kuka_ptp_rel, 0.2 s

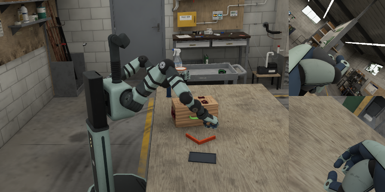R joints 145 19 -70 107 -58 -4 -2, 403 -523 142, 14 26 -96, 87 -50 0, 2, tips 15 29 90, 15 51 92, 5 37 62, -8 34 56. L joints 119 4 51 102 -51 41 10, 463 -203 366, -11 -95 29, -97 5 -22, 0, tips 33 -54 86, 16 -30 64, 5 -28 61, -8 -26 55. Torso joints 598. Base. Camera -539 -1699 892, 39 85 -34, 90 -43 -5

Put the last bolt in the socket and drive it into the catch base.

R: GRIP(2.2)
L: PTP_REL {A1 -0.13, A2 -0.04, A3 -0.08, A4 -0.16, A5 -0.08, A6 -0.10, A7 -0.02}
